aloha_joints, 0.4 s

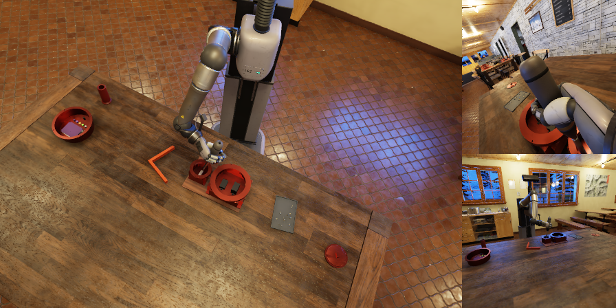R joints 121 -5 -18 106 -70 80 101, 492 -64 175, -16 90 -40, 99 15 -7, 0, tips 14 42 100, 18 48 105, 3 46 104, -10 46 101. Torso joints 768. Base. Camera 1094 -50 1168, -52 1 -85, -14 99 10
[2.109, -0.080, -0.322, 1.856, -1.215, 1.388, 1.757, 0.00, 0.014, 0.042, 0.100, 0.018, 0.048, 0.105, 0.003, 0.046, 0.104, -0.010, 0.046, 0.101, 0.768, 0.000, 0.000, 0.000]

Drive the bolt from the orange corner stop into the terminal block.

[2.110, -0.078, -0.331, 1.858, -1.223, 1.388, 1.759, 0.00, 0.018, 0.047, 0.098, 0.017, 0.040, 0.101, 0.004, 0.046, 0.104, -0.010, 0.046, 0.101, 0.768, 0.000, 0.000, 0.000]
